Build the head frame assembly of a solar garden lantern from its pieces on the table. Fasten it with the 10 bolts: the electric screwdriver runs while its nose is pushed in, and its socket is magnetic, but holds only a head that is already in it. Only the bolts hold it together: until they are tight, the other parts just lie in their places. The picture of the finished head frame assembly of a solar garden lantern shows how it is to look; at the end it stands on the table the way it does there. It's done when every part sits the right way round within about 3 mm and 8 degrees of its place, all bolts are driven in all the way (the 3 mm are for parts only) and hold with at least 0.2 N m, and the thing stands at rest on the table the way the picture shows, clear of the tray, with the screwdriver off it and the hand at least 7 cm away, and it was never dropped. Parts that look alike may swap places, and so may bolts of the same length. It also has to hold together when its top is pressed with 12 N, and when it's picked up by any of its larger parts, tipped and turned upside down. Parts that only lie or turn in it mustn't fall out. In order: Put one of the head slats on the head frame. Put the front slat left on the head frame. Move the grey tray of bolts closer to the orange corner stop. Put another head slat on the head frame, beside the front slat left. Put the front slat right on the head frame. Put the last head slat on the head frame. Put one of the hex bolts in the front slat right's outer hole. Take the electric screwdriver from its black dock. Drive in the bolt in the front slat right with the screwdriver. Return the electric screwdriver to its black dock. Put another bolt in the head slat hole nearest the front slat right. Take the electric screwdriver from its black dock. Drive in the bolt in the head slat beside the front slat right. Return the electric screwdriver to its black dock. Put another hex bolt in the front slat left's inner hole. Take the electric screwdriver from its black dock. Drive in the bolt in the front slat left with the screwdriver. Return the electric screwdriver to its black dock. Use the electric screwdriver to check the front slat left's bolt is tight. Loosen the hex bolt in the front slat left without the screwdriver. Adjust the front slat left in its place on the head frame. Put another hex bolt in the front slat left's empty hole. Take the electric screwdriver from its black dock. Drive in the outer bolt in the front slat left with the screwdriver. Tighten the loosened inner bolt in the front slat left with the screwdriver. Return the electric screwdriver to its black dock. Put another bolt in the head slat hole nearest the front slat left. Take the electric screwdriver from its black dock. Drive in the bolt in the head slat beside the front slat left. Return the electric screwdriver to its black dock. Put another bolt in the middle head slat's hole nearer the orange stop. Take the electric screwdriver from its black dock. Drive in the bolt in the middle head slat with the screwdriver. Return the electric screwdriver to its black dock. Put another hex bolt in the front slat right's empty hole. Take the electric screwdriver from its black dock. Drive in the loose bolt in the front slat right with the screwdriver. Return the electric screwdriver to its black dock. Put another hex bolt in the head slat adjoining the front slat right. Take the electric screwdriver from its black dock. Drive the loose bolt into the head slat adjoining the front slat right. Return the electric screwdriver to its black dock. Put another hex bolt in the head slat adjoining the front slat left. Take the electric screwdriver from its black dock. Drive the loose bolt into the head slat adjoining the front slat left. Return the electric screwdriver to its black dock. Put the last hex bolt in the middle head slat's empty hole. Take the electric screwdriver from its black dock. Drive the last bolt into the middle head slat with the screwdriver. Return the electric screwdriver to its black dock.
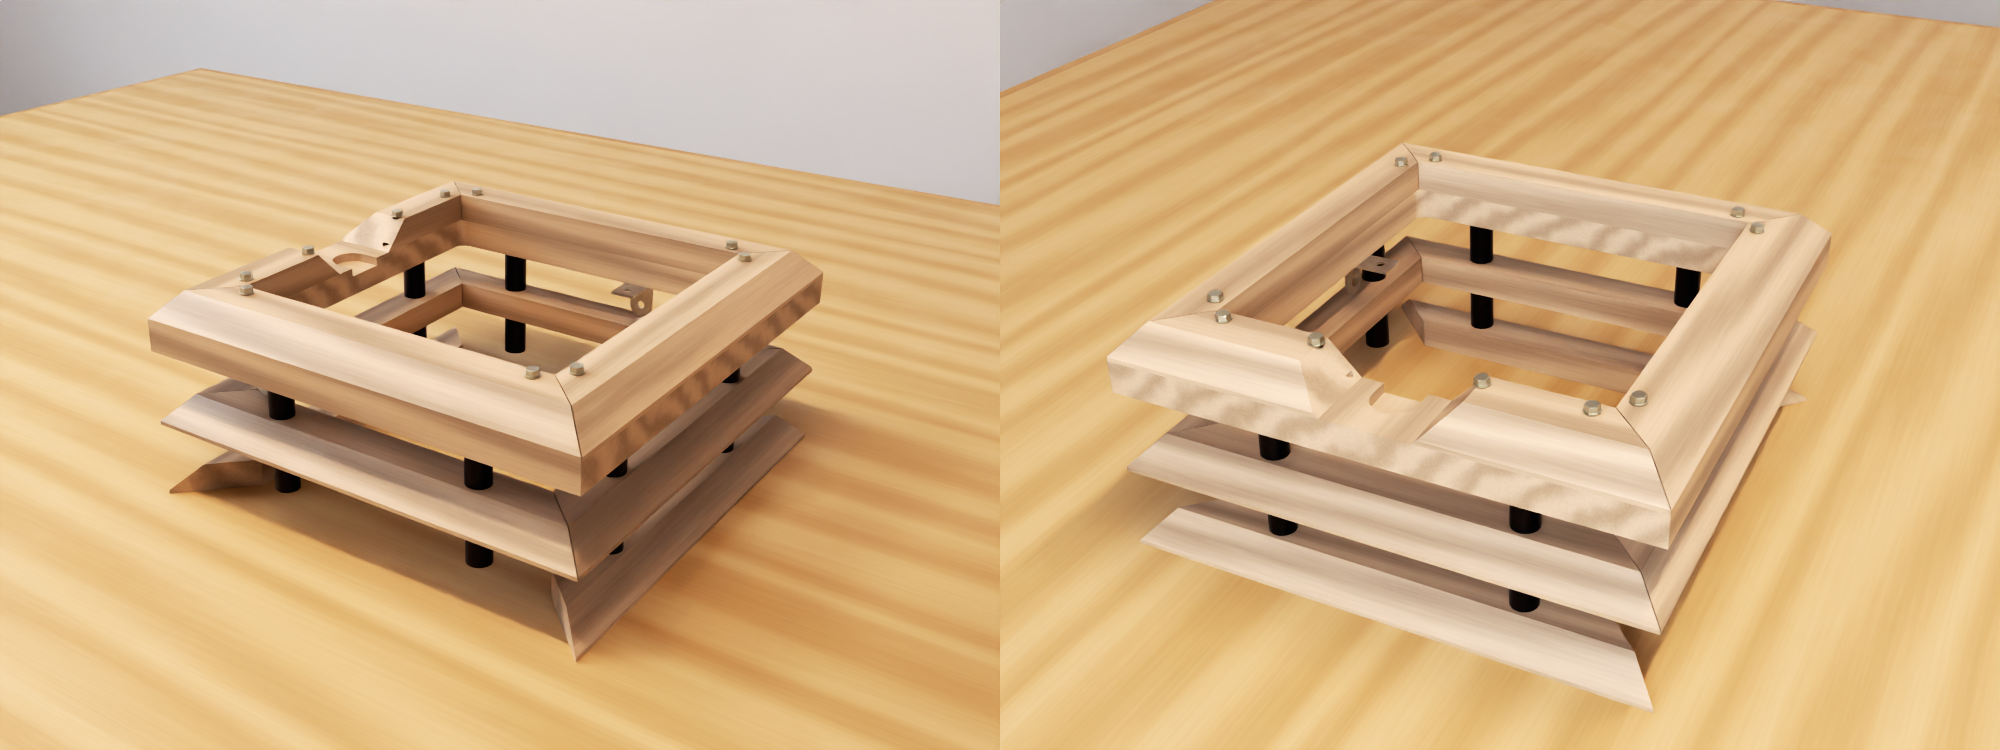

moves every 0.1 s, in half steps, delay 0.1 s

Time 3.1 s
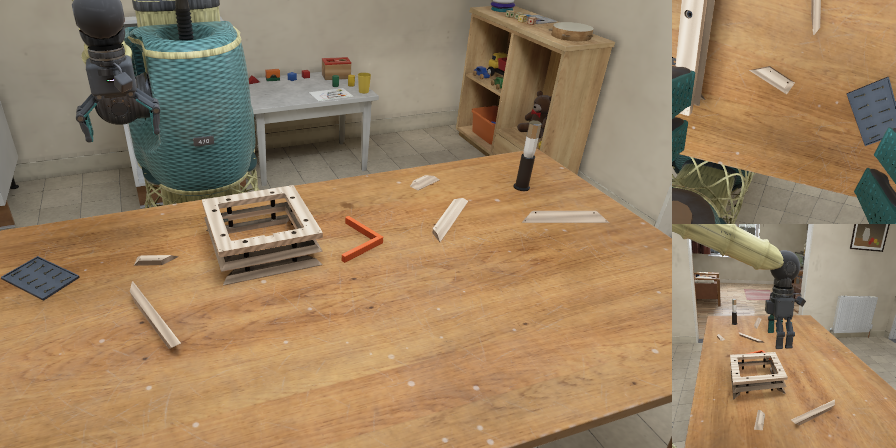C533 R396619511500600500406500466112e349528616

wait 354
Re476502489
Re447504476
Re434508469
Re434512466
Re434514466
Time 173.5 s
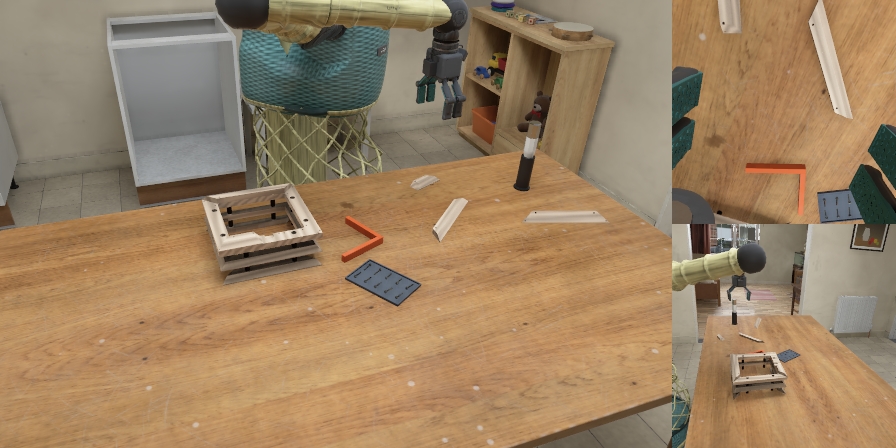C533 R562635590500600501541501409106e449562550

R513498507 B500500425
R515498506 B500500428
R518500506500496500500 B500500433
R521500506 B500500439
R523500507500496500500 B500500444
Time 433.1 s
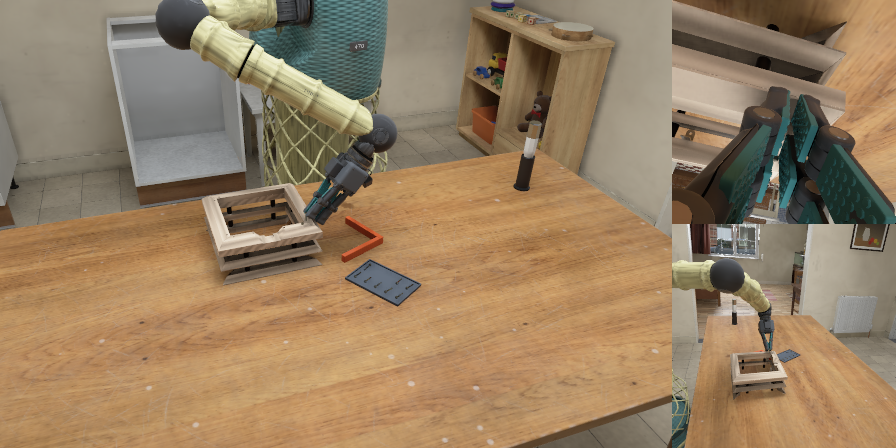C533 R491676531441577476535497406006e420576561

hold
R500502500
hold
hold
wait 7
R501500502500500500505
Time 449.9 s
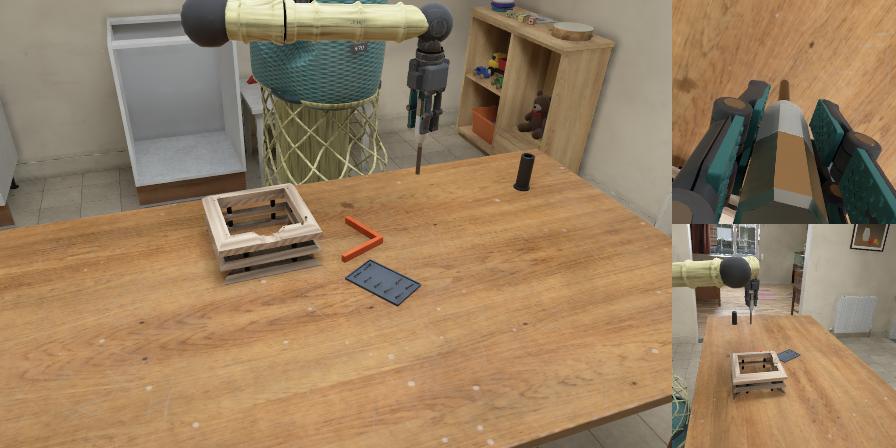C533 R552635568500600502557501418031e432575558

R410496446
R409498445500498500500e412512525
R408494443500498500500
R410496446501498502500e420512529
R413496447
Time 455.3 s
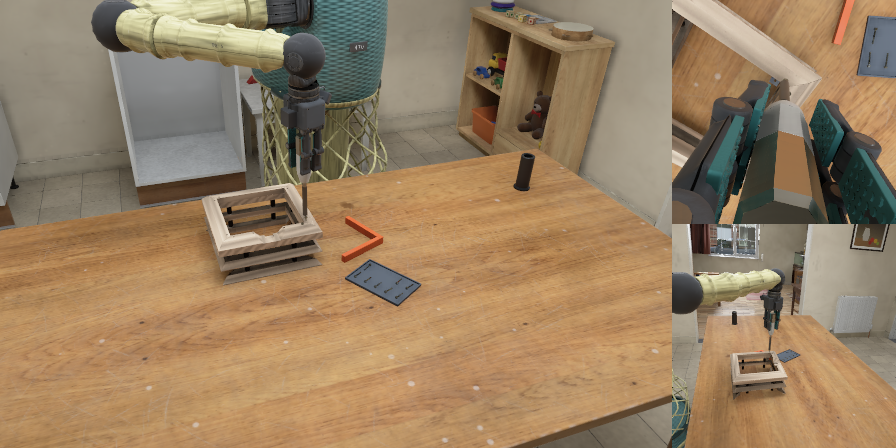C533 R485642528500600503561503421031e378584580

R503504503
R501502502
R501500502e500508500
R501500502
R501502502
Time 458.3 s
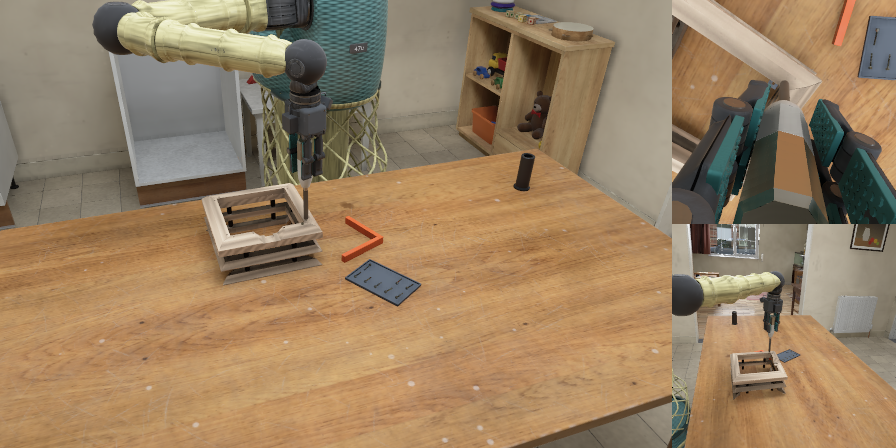C533 R486645528499600503561502421031e378585580

R500508500
hold
hold
hold
hold
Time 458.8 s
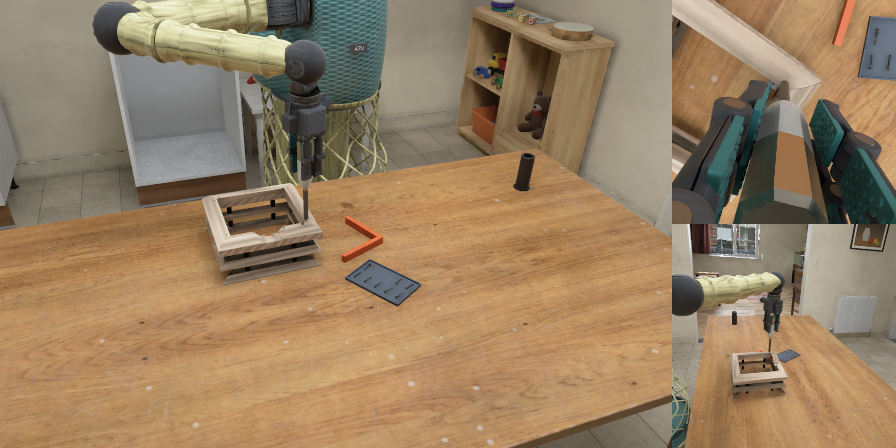C533 R486645528500600503561503421031e378585580

hold
hold
hold
R500508503
hold
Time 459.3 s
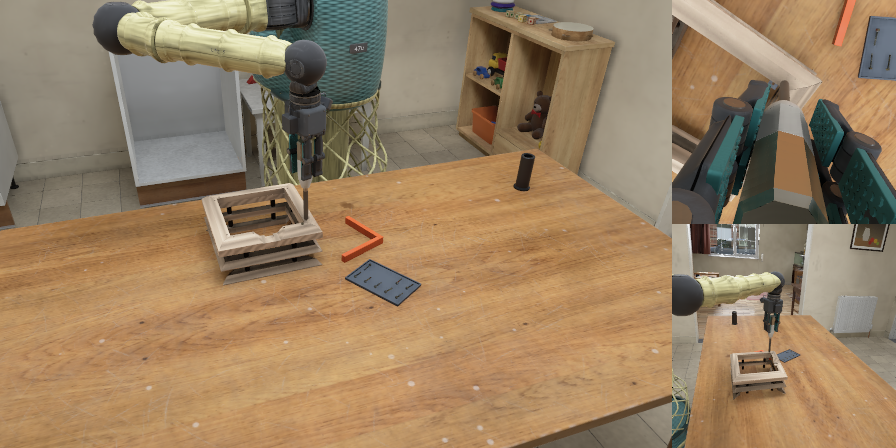C533 R486645528500600503561502421031e378585580

hold
R500508500
hold
hold
hold
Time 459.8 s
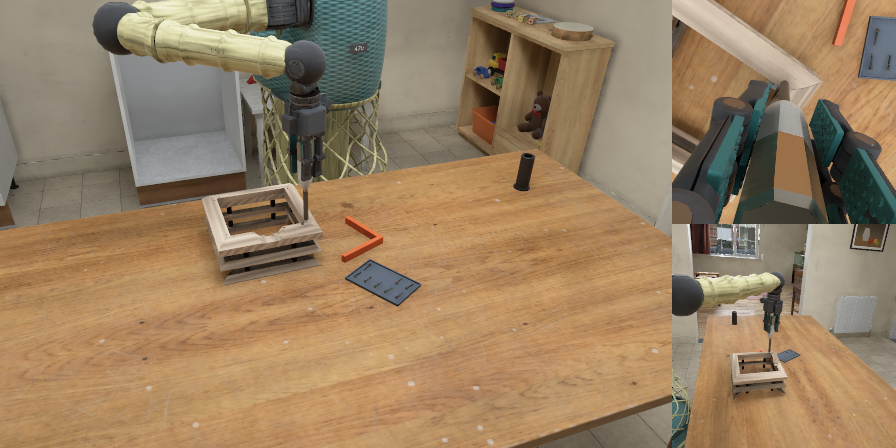C533 R486645528500600503561502421031e378585580

hold
hold
R501508502
hold
hold
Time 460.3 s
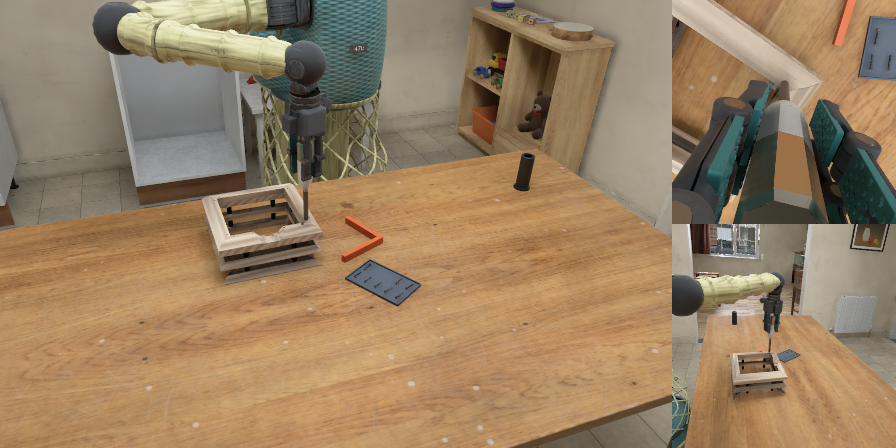C533 R486645528500600503561502421031e378585580

hold
hold
R500508500
hold
R501508502
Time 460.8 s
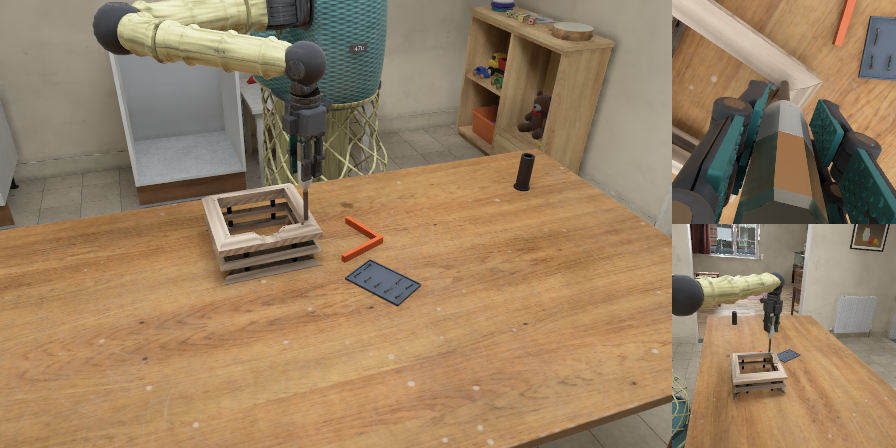C533 R486645528500600503561503421031e378585580

R500508503
hold
hold
hold
hold
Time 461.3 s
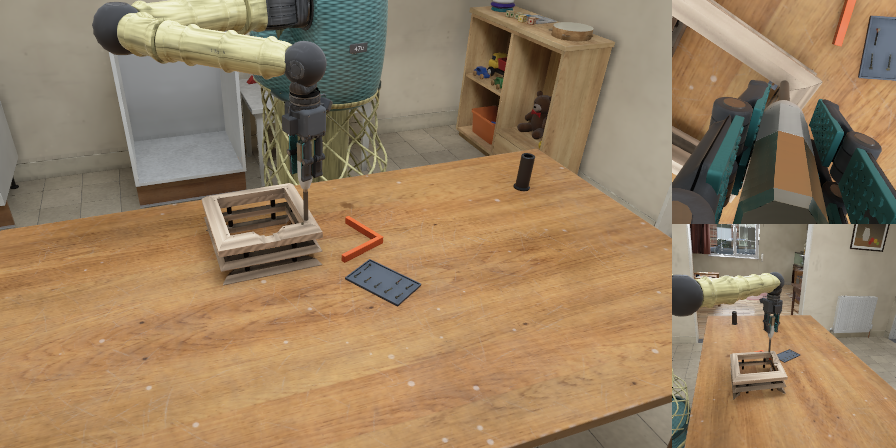C533 R486646528500600502561502421031e378585580

R501508502
hold
R500508500
hold
hold
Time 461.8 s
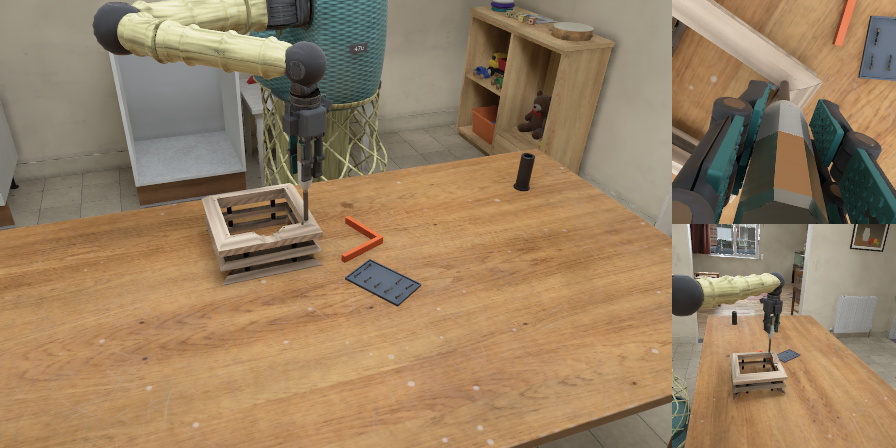C533 R486646528500600503561502421031e378585580

R500508503
hold
R501510502
hold
hold
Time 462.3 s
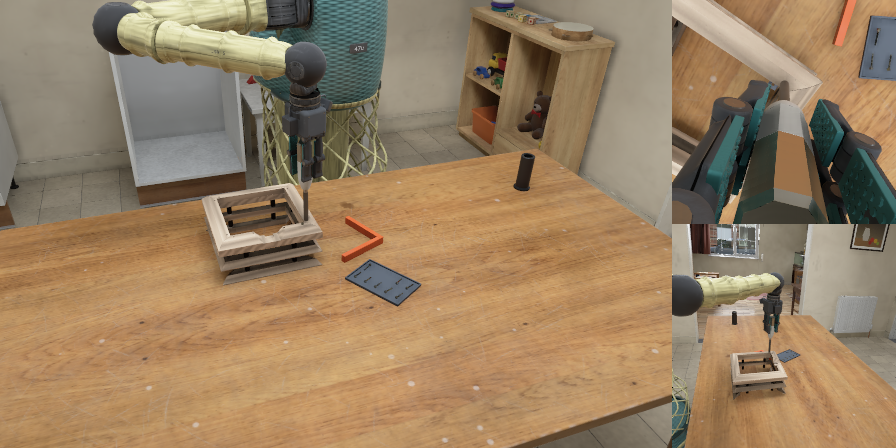C533 R486646528500600502561502421031e378585580

R500508500
hold
hold
R500510500
hold
hold
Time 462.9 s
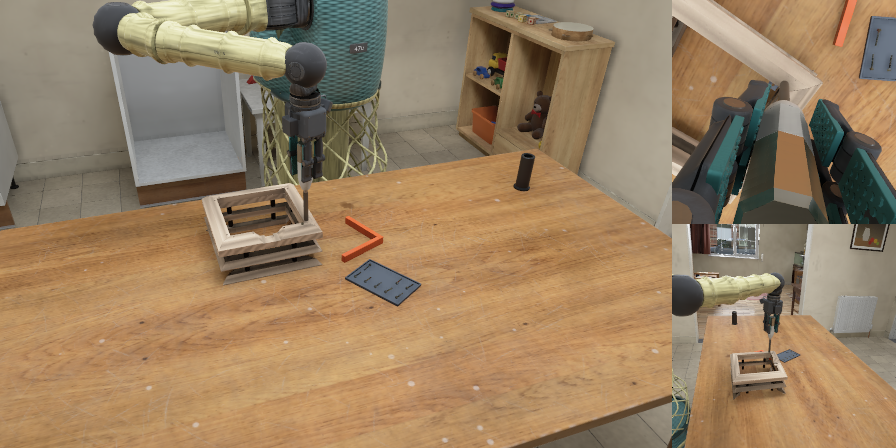C533 R486646528500600503561503421031e378585580

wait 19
R500506500
R500502500
R500498500
R500494500
R500486500
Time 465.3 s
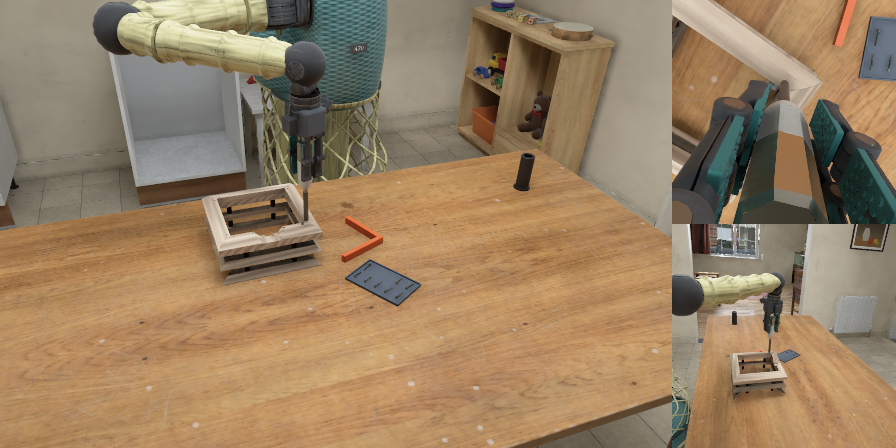C533 R486645528500600503561503421031e378585580

R501478502
R505462503
R515454509
R527462517e509494492
R539480525500502500500
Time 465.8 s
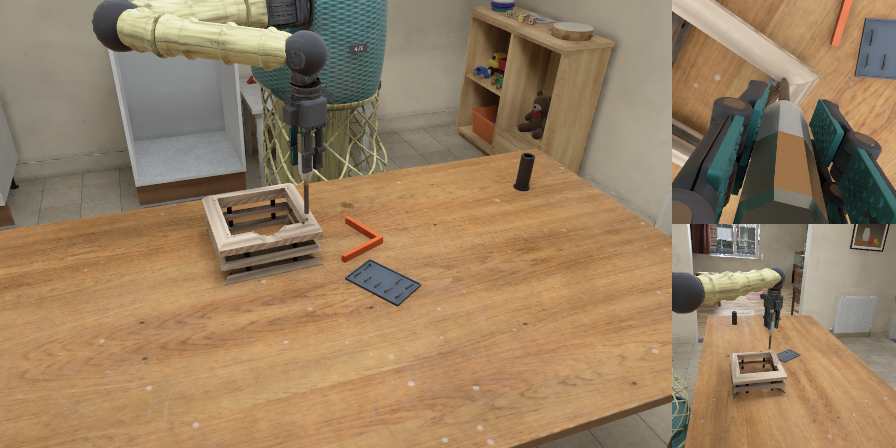C533 R487639529500600503561503421031e379583580

R553494534
R567498541
R579496547e550494470
R586496549500502500500
R590496554
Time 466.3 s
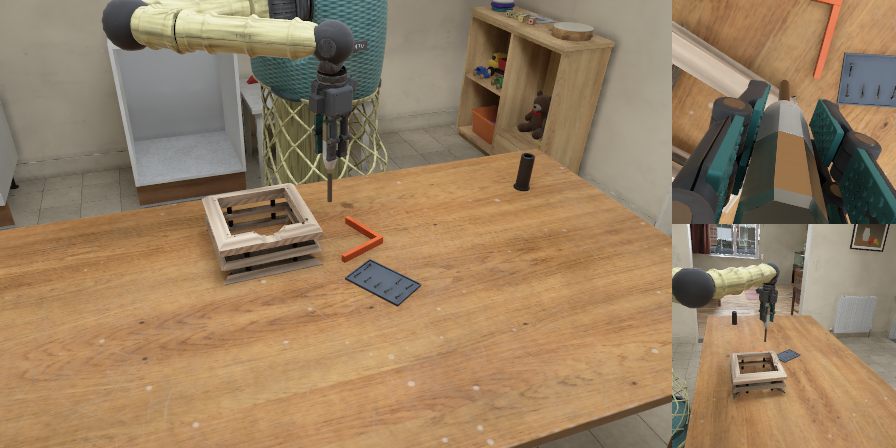C533 R501637538500600503561503420031e388581574

R590494554500502500500e569492467
R591496555499502498500
R591498555e576494470
R591498558500502500500
R589500559500502500500e583492472
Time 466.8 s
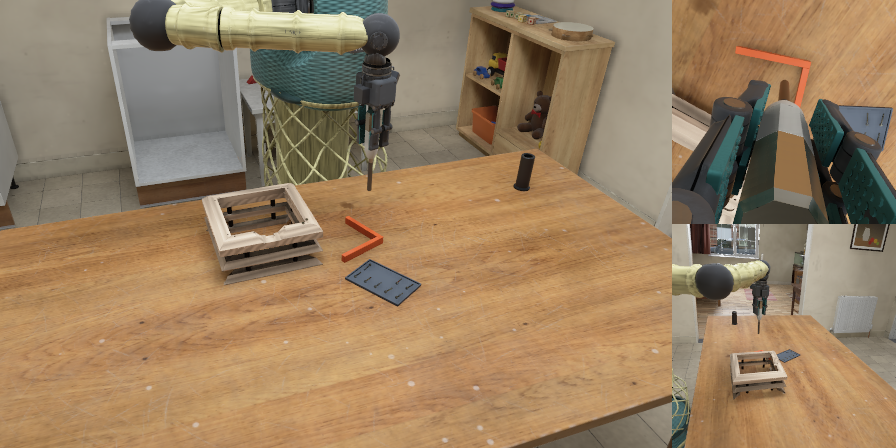C533 R525637552500600502559502419031e406578565

R591498558
R589496556499502498500e588492478
R589498556
R591498555500502500500e594494486
R591500555
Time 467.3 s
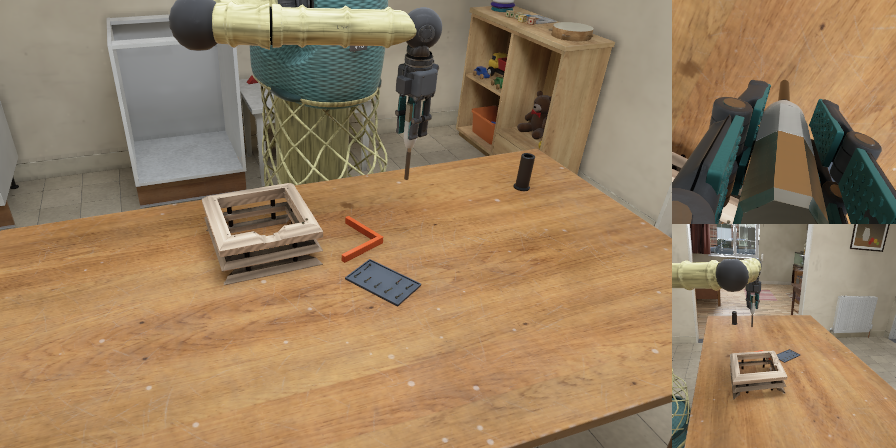C533 R550637567499600502558502418031e430576558

R591502555500502500500e596496492
R589498556
R589502556499502498500e597498499
R589498556499502498500
R589496556e599498508
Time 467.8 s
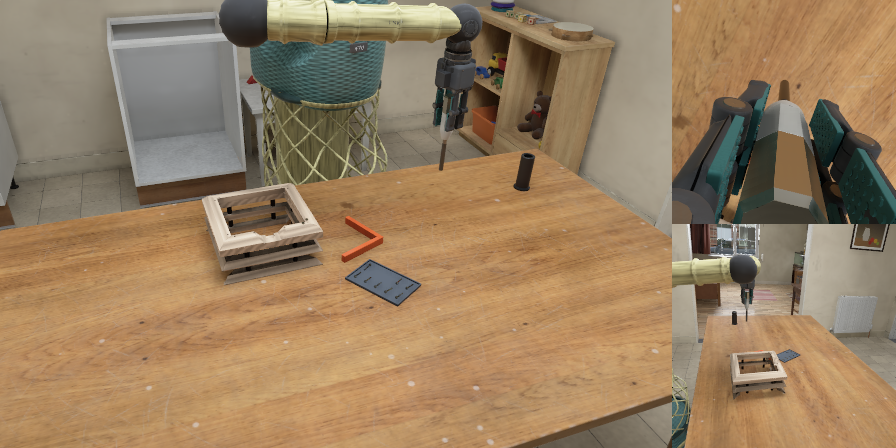C533 R574637582499600501556502417031e457574557

R591494558500502500500
R591498558e601498516
R592496559499502498500
R591496558e597500524
R591494555500502497500
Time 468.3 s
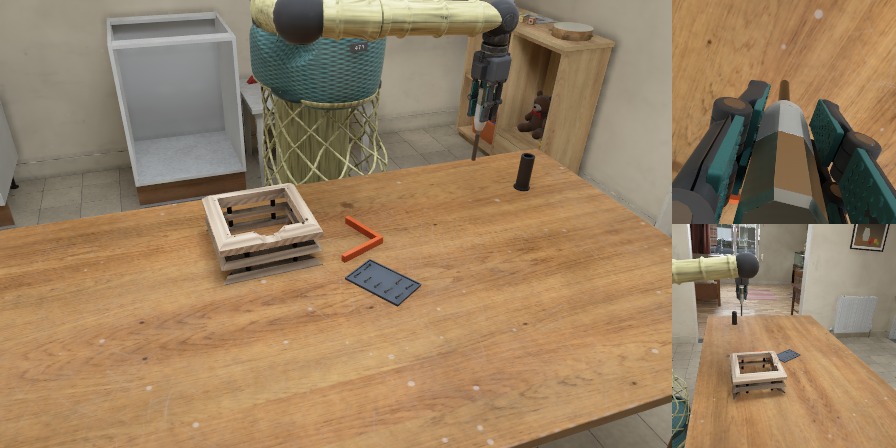C533 R598637597498600501555502416031e485572561

R591496552e593502533
R591498552499502498500e594504537
R591500552
R586498549499502498500e586502543
R576496546
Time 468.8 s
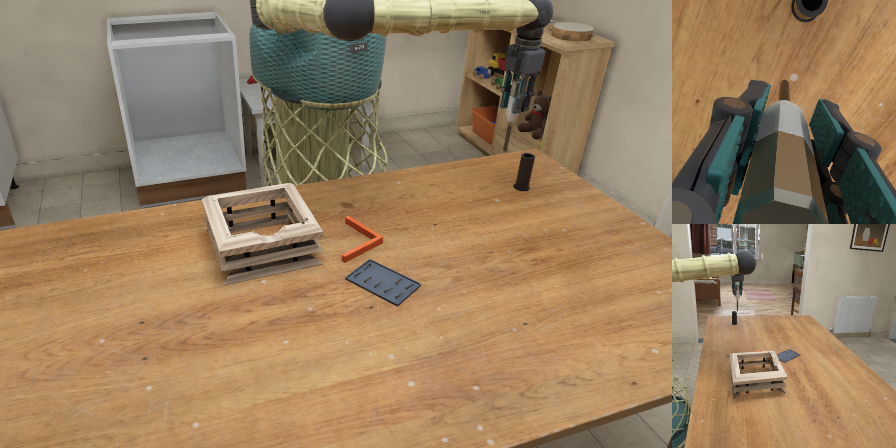C533 R623637611499600501553502415031e511572570

R566498540499502498500e564504538
R555498533
R543508527
R531518519e529514517
R516536510
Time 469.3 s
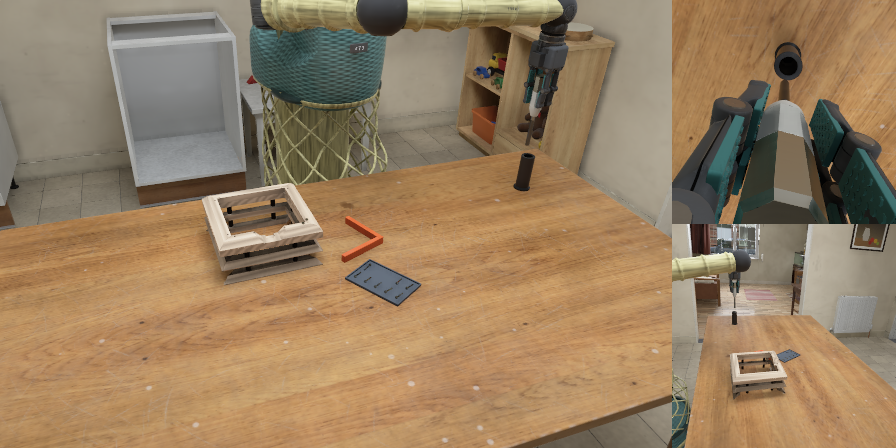C533 R640638622499600501552501415031e528573580

R505552503
R500566500e503538497
R499572498
R499570498e503542497
R498562501
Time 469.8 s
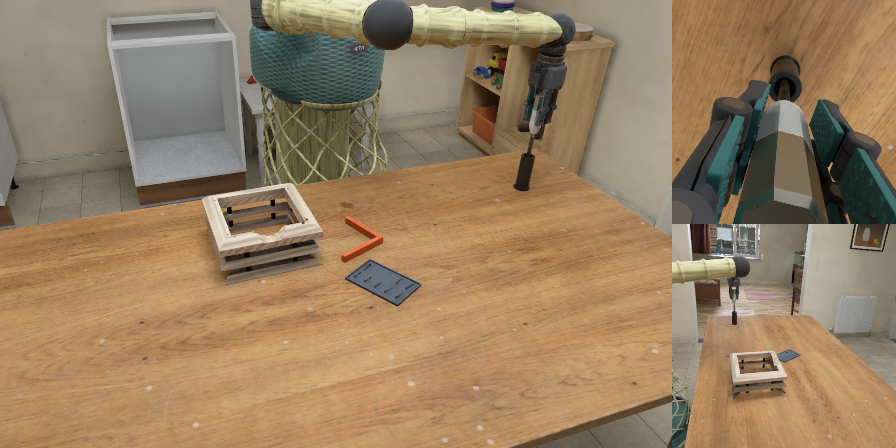C533 R642653623499600501552501415031e531582581

R500556503
R500546503e503528500
R500538500
R500530500500502500500
R498520501
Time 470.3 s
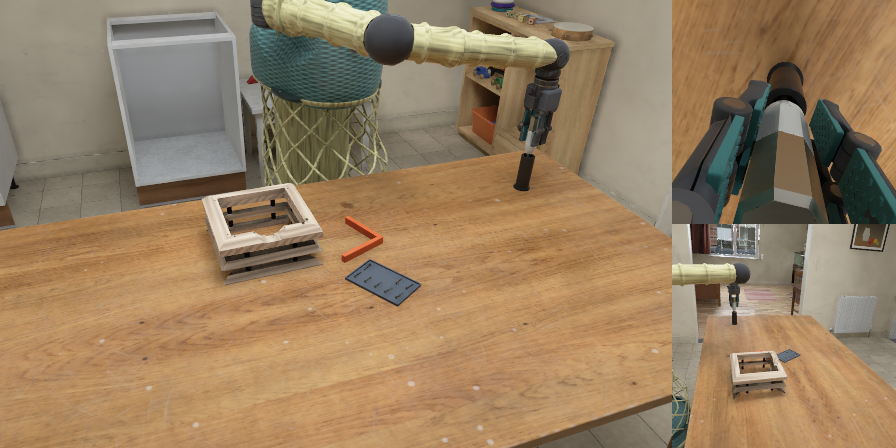C533 R642667623499600501552501415031e532590581

R498510501
R500502500
hold
hold
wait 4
R500500500500500500519
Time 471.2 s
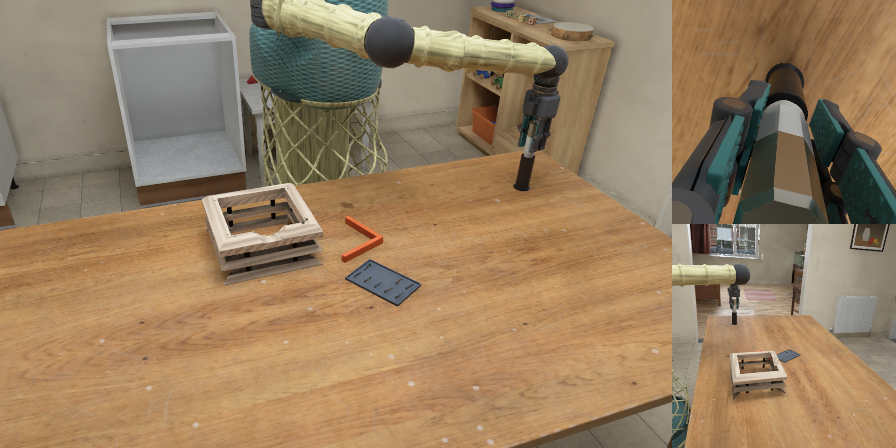C533 R642671623499600501552501414031e532591581

hold
hold
hold
hold
hold
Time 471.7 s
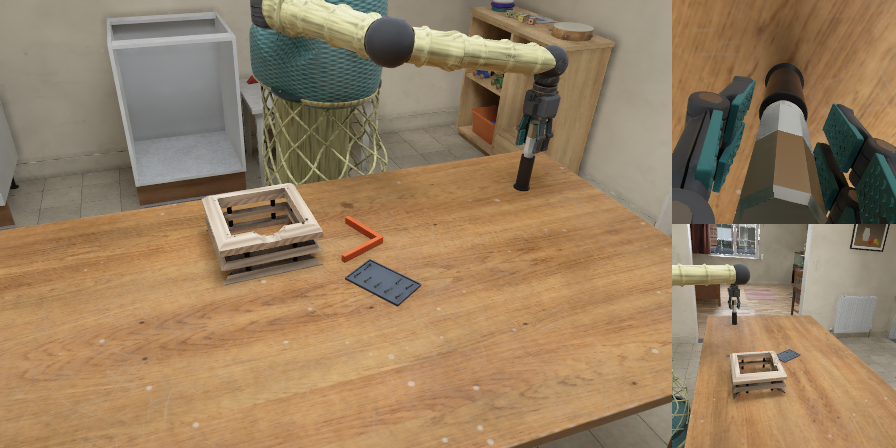C533 R642671623499600501552501414051e532591581

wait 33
R498496501
R498488501
R500472500e496490498
R500454500
R500436500e495470497
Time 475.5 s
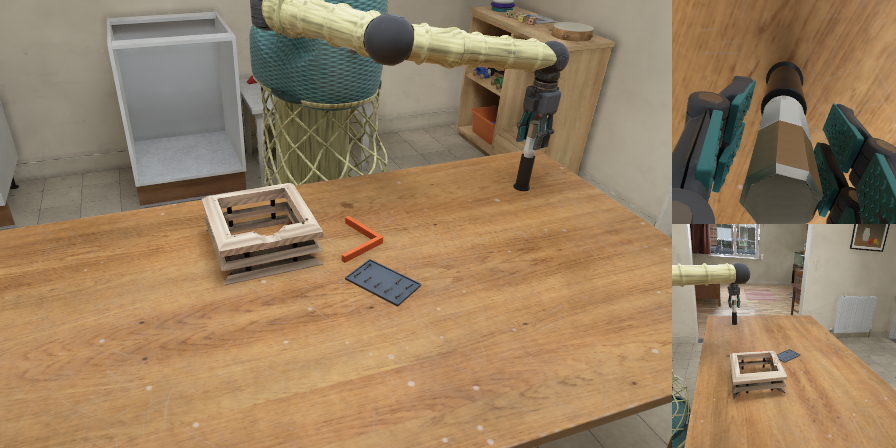C533 R642667623499600501551501414051e532589581

R500416500
R498418501e493456498
R496420498
R486432486503498497503e476470489
R468454470505496496500
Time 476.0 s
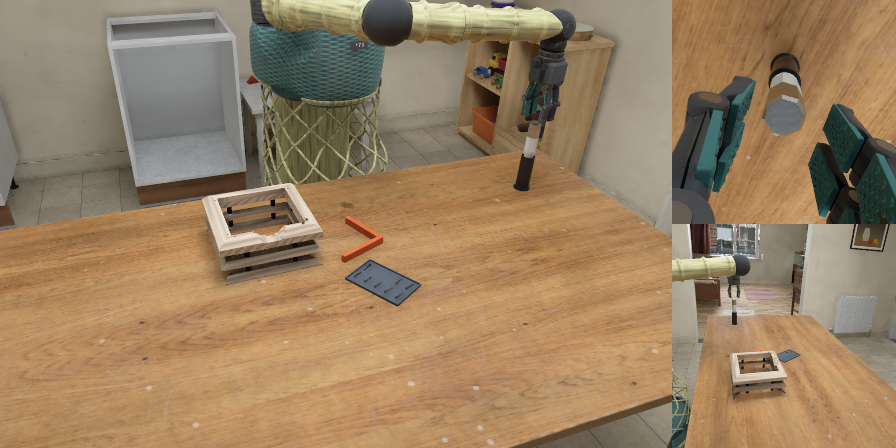C533 R642646622499600501552501414051e530578581

R452480454506496495495e436504459
R445500444508496494500
R438522439511494494492e417530449
R434528435511494494500
R432530432511494491500e403540453
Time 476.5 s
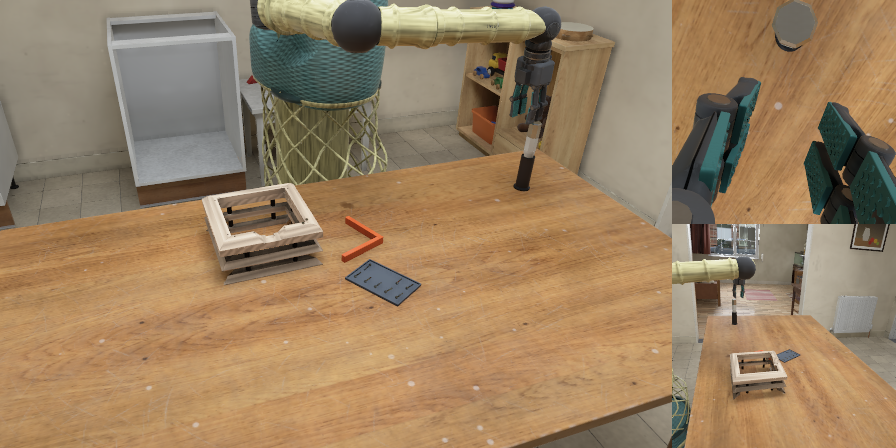C533 R628644609505600508556504417044e513579570

R430530433511494491500
R428528430511494491496e400542462
R427528428509494492500
R427534428509494492500e399540474
R429532429511494491500
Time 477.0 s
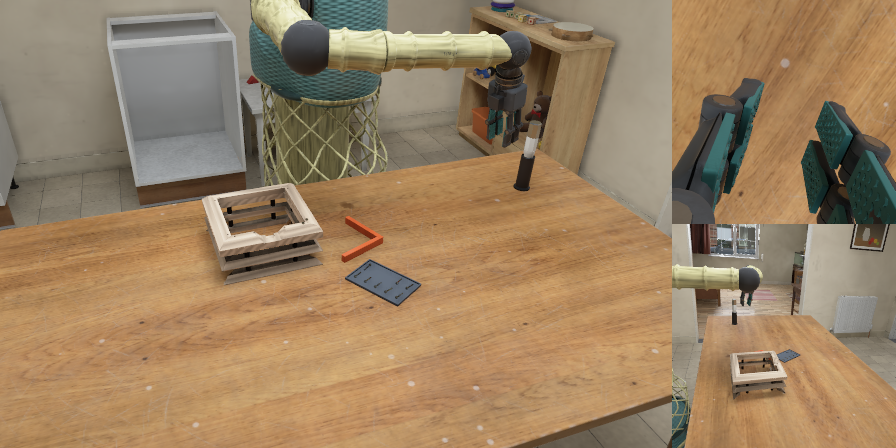C533 R608652590512598517561506421040e486589559

R429528429511494491495e403540486
R430522433508494491500e406536489
R428528437508494491500
R427528435508494491500e411536498
R428522430510494490496
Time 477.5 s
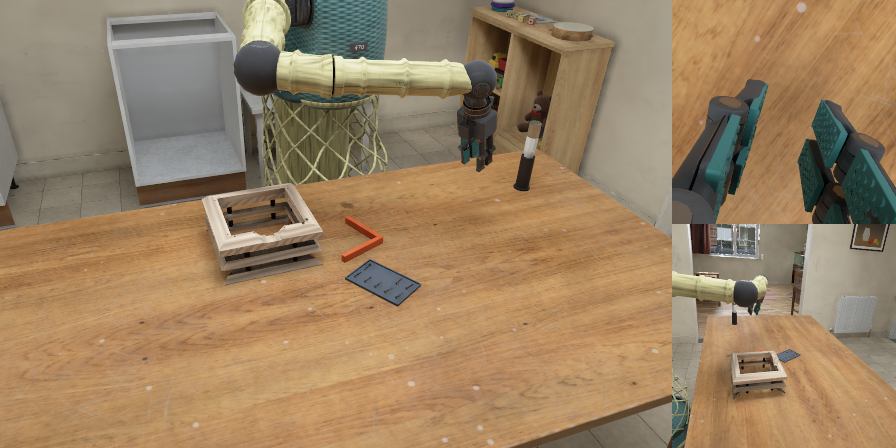C533 R589660572520594527566507425035e460599555

R428530430510494490500e418534504
R431530430508496491500
R432530429508496491500e434532510
R432526429510494490495
R428532430510494490500e440528512
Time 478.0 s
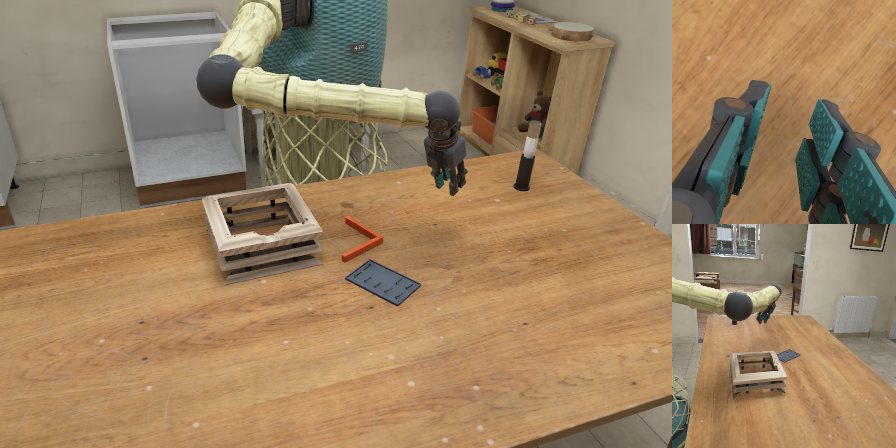C533 R570667553527589536570507429027e439607557

R428532430508494491500
R429532429508496491500e452528513
R428532430507496489496
R427532433507494489500e462526513
R428528430507494489500
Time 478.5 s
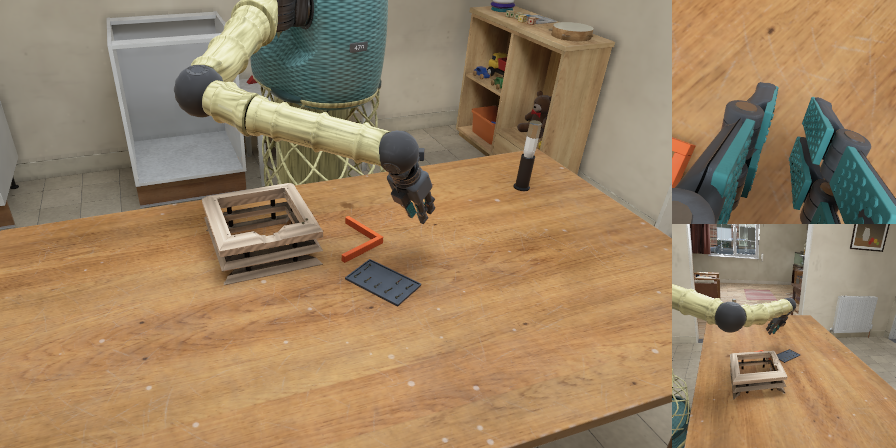C533 R550676534534583544574505433022e424614560

R429528429510496490500
R429526429510496490495e483522508
R432526432507496489500
R434526438505496491500
R441522443505496491500e504516505
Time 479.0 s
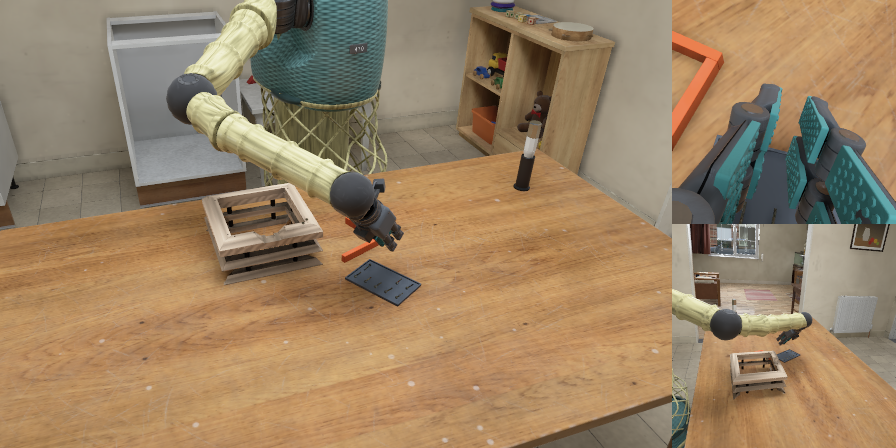C533 R531684515540575552577502437017e419620563

R451524452505496493500
R460530463503496495500
R471534474502498496503
R484534487502500499503
R496530498500500500494e507518502
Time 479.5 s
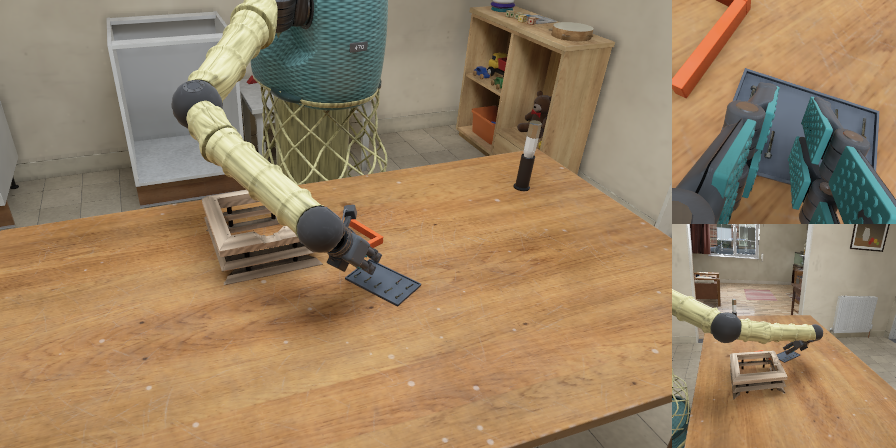C533 R520691504543570556579500439020e421624563

R501520502
R503510500
hold
hold
hold
hold
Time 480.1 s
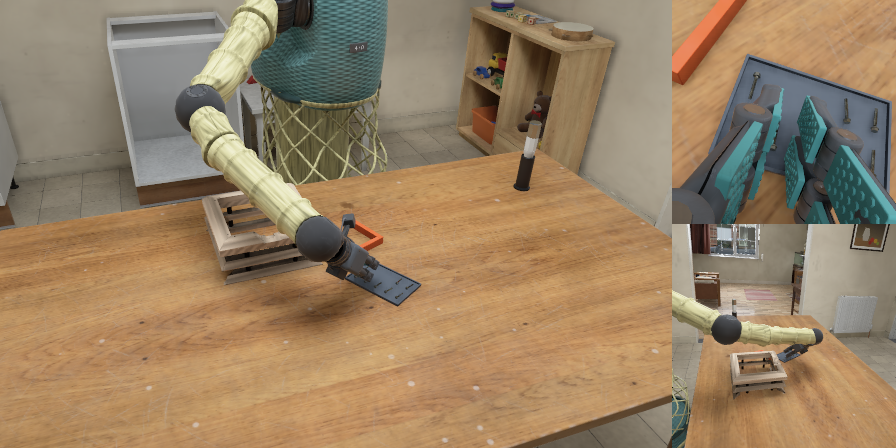C533 R520695504543571556579500439015e422627564

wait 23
R501500502500500500503
R502504506
R503508507500500500492
R506514511
R508516509500502500500
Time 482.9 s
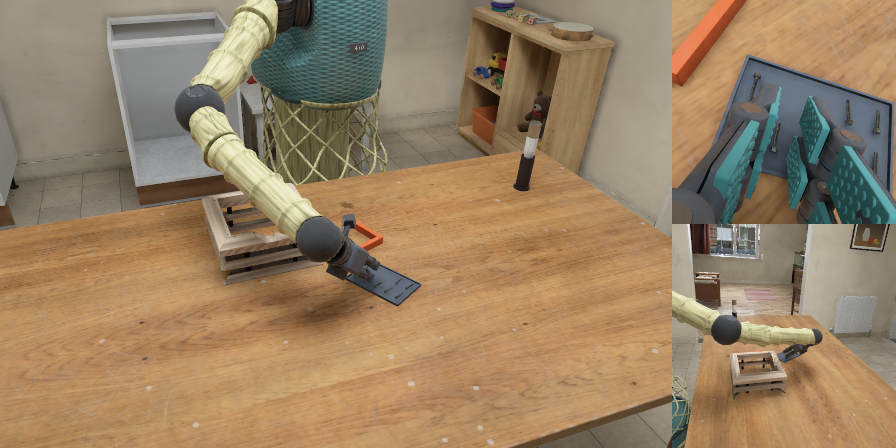C533 R520696504543571556579500439015e422627564

R506514508
R503508503
R501506502
R501504502
hold
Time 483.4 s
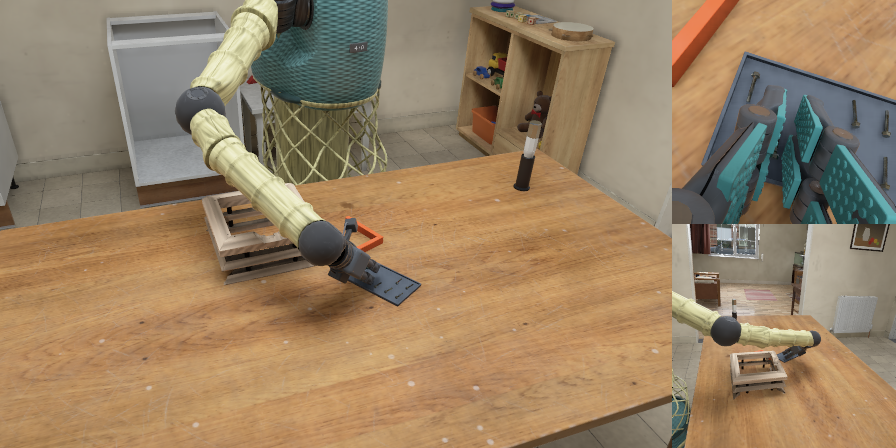C533 R521699506544570556579500438011e422628564

hold
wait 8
R501502502500500500495
R501502502500500500495
R501502502500500500493
hold
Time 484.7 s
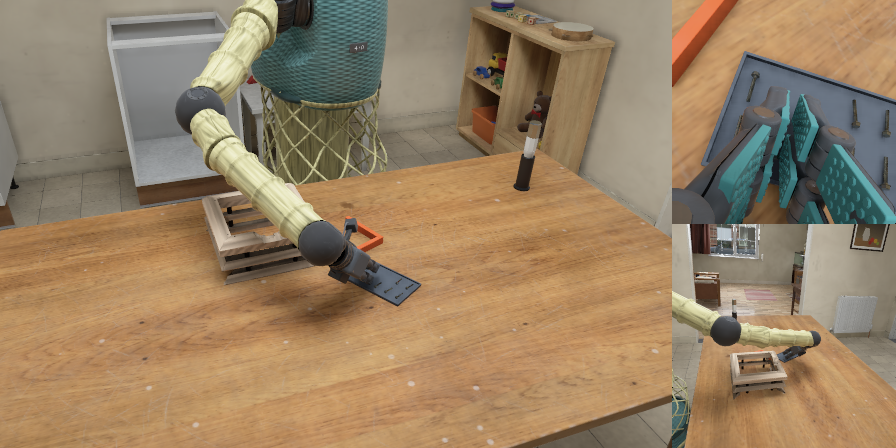C533 R521699506544570556579500438006e422628564

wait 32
R501500502
R498494501
R498482501
R500464500
R501448502498500501500e489482499
R497430503497498503500
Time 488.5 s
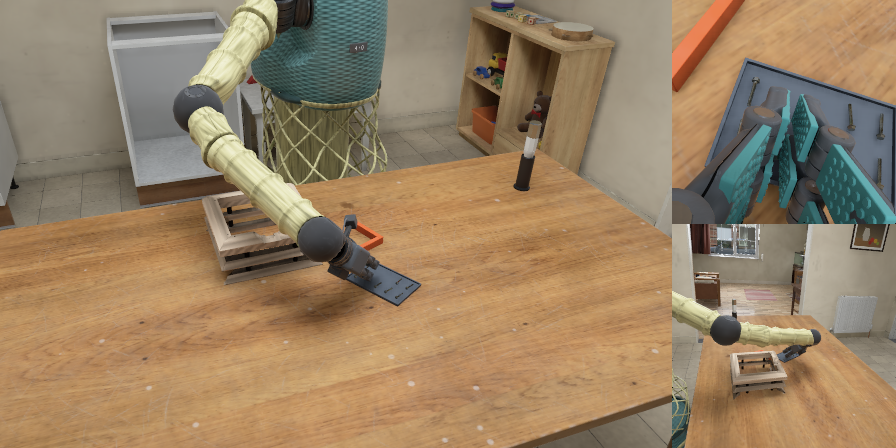C533 R521696506544571556579500438006e421627564

R490420503493498503500
R476418509482498507500e444452504
R463426515473496511500
R447442517466496515500
R437458518460494517500
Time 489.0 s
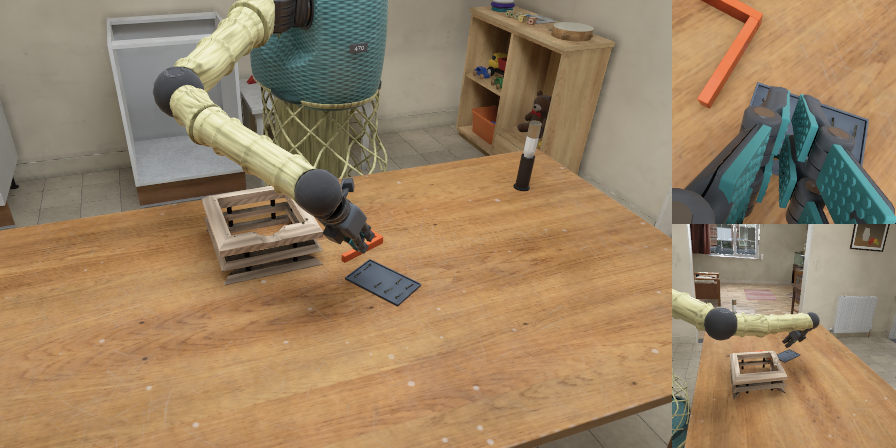C533 R516677507539580546580496440006e409615565

R431480520457492520500e417462534
R430490521456492522500
R431494523456494522500
R430492525456492522500
R430490528458492524500e433480541
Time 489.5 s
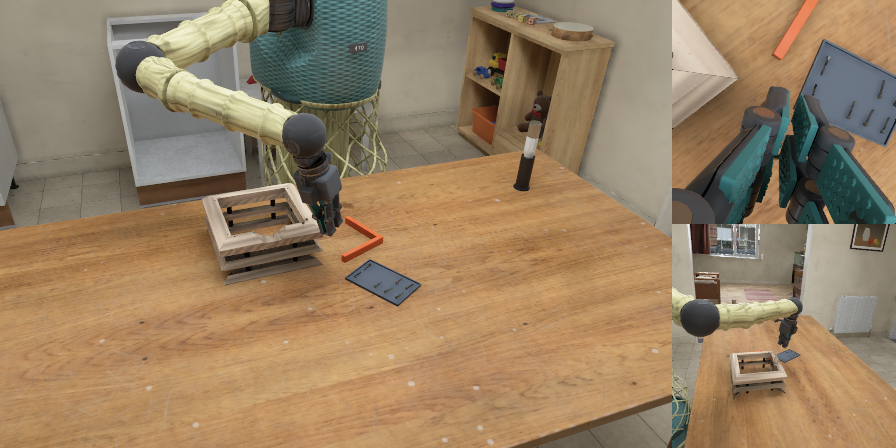C533 R498671512521597512584489448006e387604574

R429492527458492524500
R430494525457492527500
R432494524457492527500
R433492526460494527500
R436494526462494526500
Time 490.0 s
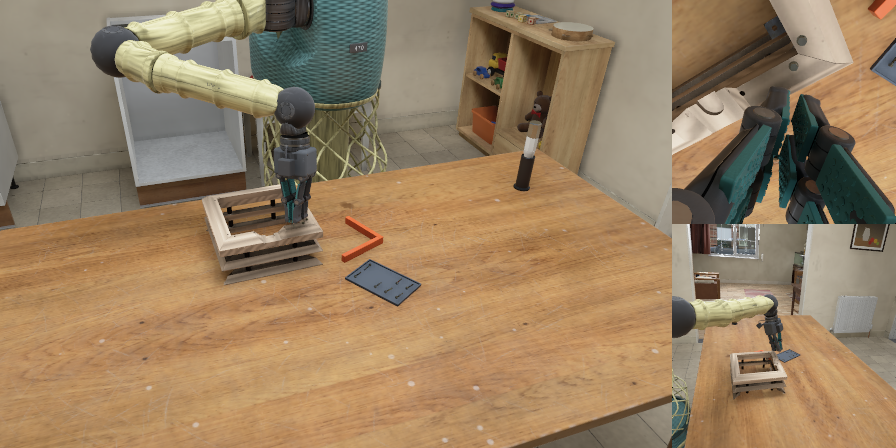C533 R478669519499596473591489459006e371599585

R442496521465494523500
R450498517471496521500
R457502514477498519500e479510522
R466510512480498516500
R476524509486498511500
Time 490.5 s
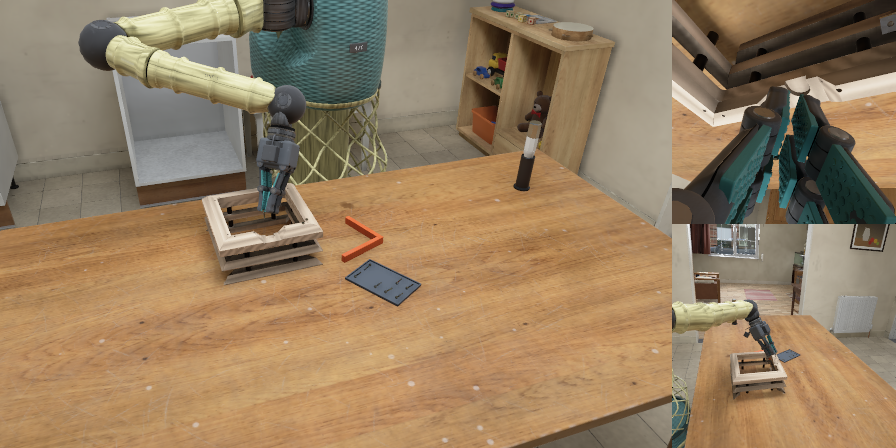C533 R464668524483582445594497466006e361599594

R491530505
R498524501498500501500
R500514500
hold
R501500502
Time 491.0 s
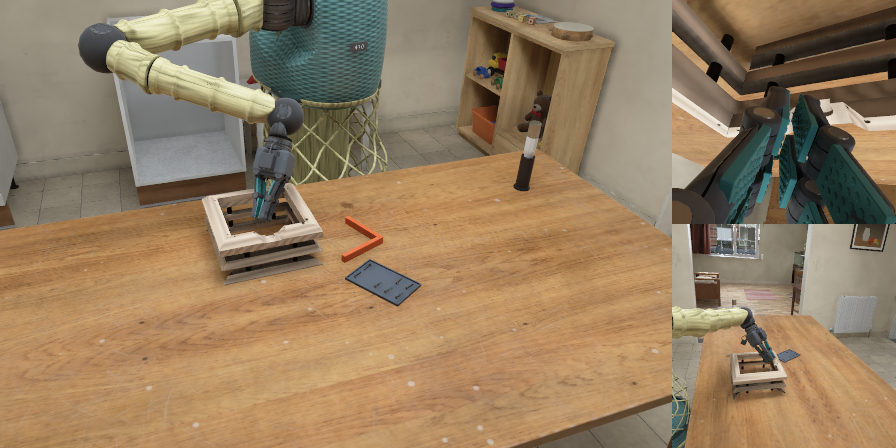C533 R460674525479577440594499467006e361601595

hold
hold
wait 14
R500498500
R499498496
R498498491
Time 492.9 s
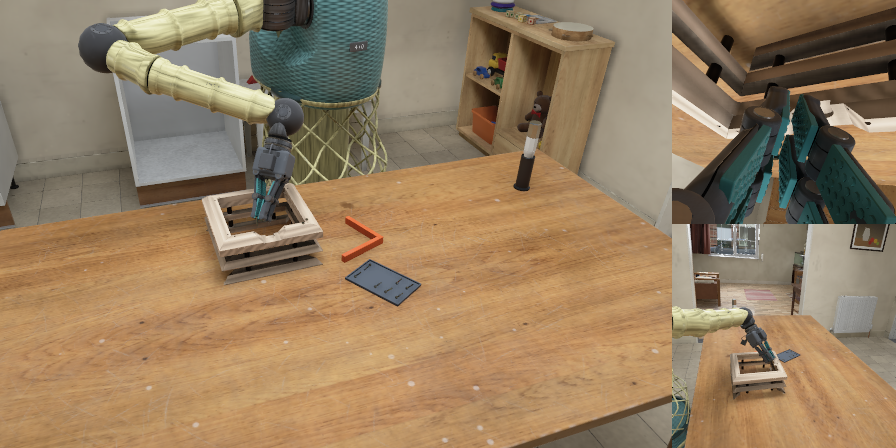C533 R460674525479577440594499466006e361601595

R497500490
R498500491
R498500491
R498500491
R498500491
